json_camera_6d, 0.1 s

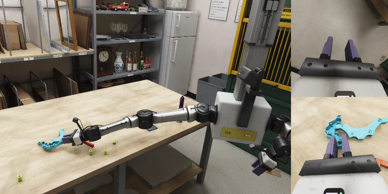R -459 242 1327, -97 21 15, 6 -39 92, 15. L 546 354 1139, -46 75 48, 33 -36 87, 36. Base. Camera 834, 7 -92 -39
{"right": {"position": [-0.459, 0.242, 1.327], "rotation": [-0.248, -0.899, -0.360, 0.063, -0.386, 0.920], "gripper": 0.015}, "left": {"position": [0.546, 0.354, 1.139], "rotation": [-0.825, -0.558, 0.085, 0.333, -0.359, 0.872], "gripper": 0.036}, "base": [0.000, 0.000, 0.000]}

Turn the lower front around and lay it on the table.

{"right": {"position": [-0.457, 0.240, 1.334], "rotation": [-0.243, -0.906, -0.347, 0.110, -0.381, 0.918], "gripper": 0.000}, "left": {"position": [0.546, 0.354, 1.139], "rotation": [-0.825, -0.559, 0.084, 0.332, -0.359, 0.872], "gripper": 0.036}, "base": [0.000, 0.000, 0.000]}
